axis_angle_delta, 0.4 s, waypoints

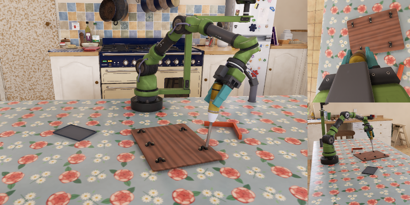R 480 191 181, 19 -56 -81, -97 -23 -7, 41. Camera 1259 -83 433, -95 9 -31, 9 100 1

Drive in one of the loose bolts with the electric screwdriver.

position: 0.4 -0.6 -0.2; rotation: 0.79 0.61 -0.03 2.2; gripper: 0.1
